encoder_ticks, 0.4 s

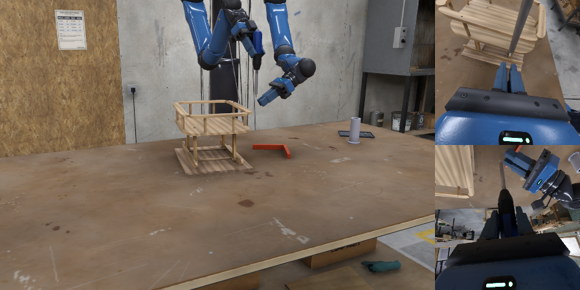R joints -9 31 107 12 -101 -13, 654 -81 372, 55 29 -79, -47 89 0, 36. L joints -9 34 56 56 -77 99, 651 -53 192, 9 -83 -55, -99 -11 1, 9. Torso joints 724. Base. Camera 1982 -561 406, -94 23 -26, 24 97 0
1947,2398,3271,2183,897,1905,36,1951,2440,2684,2687,1168,3174,9,724,0,0,2048

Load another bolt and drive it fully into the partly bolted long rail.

1972,2483,3163,2156,926,1939,0,2015,2411,2772,2613,1120,3098,10,724,0,0,2048
